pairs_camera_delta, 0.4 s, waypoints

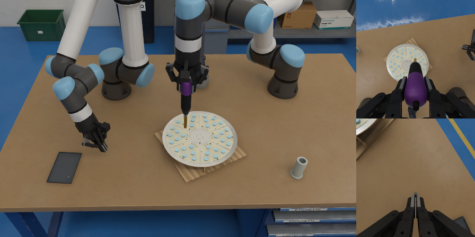R -292 107 1224, 34 78 53, -43 63 -65, 2. L 27 -106 1029, -1 71 70, -99 -9 7, 35. Camera 1034, 0 -71 -70

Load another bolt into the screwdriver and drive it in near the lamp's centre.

R: position x=+112 y=-15 z=-28 rotation rx=-4.4 ry=-1.4 rz=-28.8 grip=-2 | L: position x=-3 y=+14 z=-13 rotation rx=-0.1 ry=+0.0 rz=+0.0 grip=-10
